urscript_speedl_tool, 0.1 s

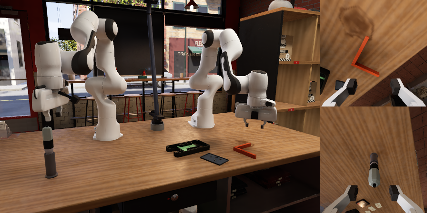R -422 193 833, 0 100 0, -6 0 -100, 56. L 499 309 1102, 0 100 0, 88 0 -47, 60. Camera 451, 0 18 98, 100 0 0

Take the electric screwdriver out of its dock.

speedl(in_tool([-0.051, 0.017, 0.011, 0.00, 0.00, 0.00]), a=5) # right
rq_move(75) # right
speedl(in_tool([0.000, 0.000, 0.000, 0.00, 0.00, 0.00]), a=5) # left
rq_move(63) # left
